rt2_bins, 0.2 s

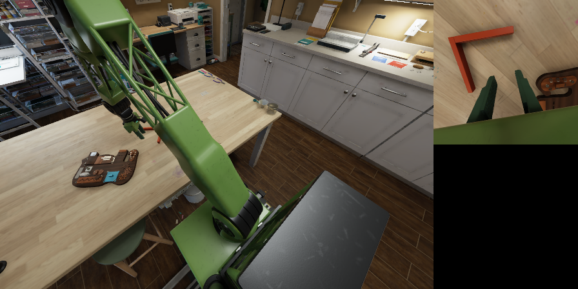R 744 97 50, -7 -11 -99, -86 51 0, 37. Base. Camera -2 146 710, 48 -41 -78, -65 -76 0

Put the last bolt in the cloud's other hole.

0 124 93 125 131 127 152 152 128 128 128
